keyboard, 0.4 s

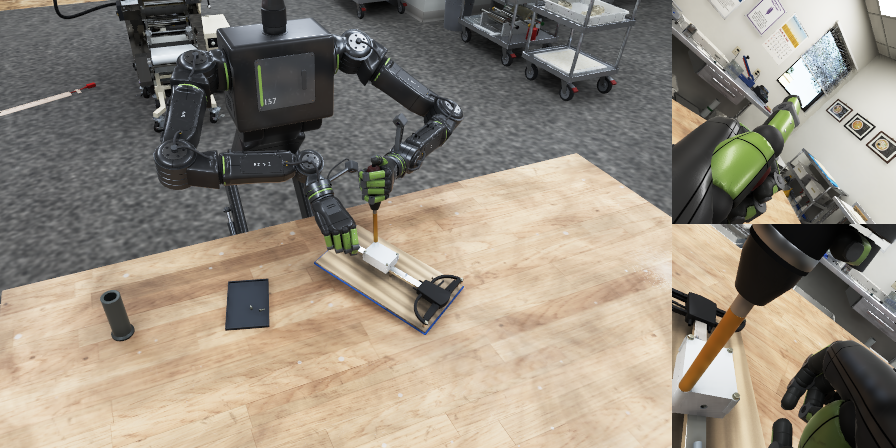R 35 815 922, 19 95 -23, 42 -29 -86, 1, tips 17 35 106, 18 59 108, 6 43 74, -10 41 65, -21 39 59. L 31 634 962, -93 -5 -37, -37 20 91, 0, tips 66 -94 79, 21 -37 74, 5 -30 64, -11 -29 63, -28 -43 74. Base. Camera 907, 0 62 79, 100 -1 0

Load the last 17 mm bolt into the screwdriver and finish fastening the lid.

L> r3 ring 1 0 -1
